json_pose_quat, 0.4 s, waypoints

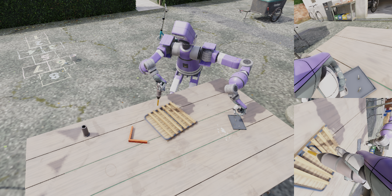R 656 -26 222, 74 25 -63, -56 75 -36, 0, tips 70 93 79, 21 38 85, 5 39 74, -12 43 47. L 478 539 62, 32 0 -95, 28 -95 10, 0, tips 18 -40 106, 19 -53 107, 6 -44 68, -10 -41 61. Base. Camera 1641 343 1063, -69 -33 -64, -42 91 -1
{"right": {"position": [0.656, -0.026, 0.222], "rotation": [0.431, -0.354, 0.829, -0.035], "gripper": 0.000, "thumb": [0.070, 0.093, 0.079], "index": [0.021, 0.038, 0.085], "middle": [0.005, 0.039, 0.074], "ring": [-0.012, 0.043, 0.047]}, "left": {"position": [0.478, 0.539, 0.062], "rotation": [0.025, 0.975, 0.150, 0.160], "gripper": 0.000, "thumb": [0.018, -0.040, 0.106], "index": [0.019, -0.053, 0.107], "middle": [0.006, -0.044, 0.068], "ring": [-0.010, -0.041, 0.061]}, "base": [0.000, 0.000, 0.000]}

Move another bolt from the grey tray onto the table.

{"right": {"position": [0.655, -0.026, 0.223], "rotation": [0.428, -0.355, 0.830, -0.036], "thumb": [0.065, 0.095, 0.081], "index": [0.021, 0.037, 0.079], "middle": [0.005, 0.039, 0.067], "ring": [-0.013, 0.045, 0.046]}, "left": {"position": [0.434, 0.507, 0.088], "rotation": [0.104, 0.907, 0.365, 0.184], "thumb": [0.018, -0.041, 0.105], "index": [0.019, -0.052, 0.106], "middle": [0.006, -0.044, 0.067]}}
